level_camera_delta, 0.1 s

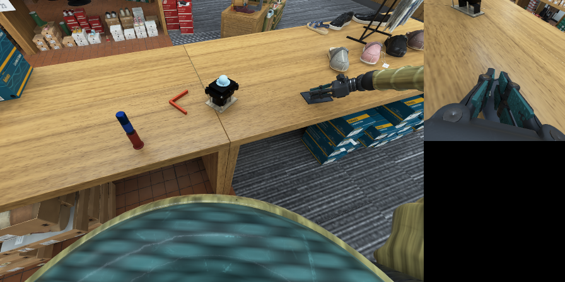R 546 608 756, -73 59 35, 43 0 90, 12. Base. Camera 655, 0 81 59, 100 0 0

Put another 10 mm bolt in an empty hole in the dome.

R505504498505500511500 B500500500
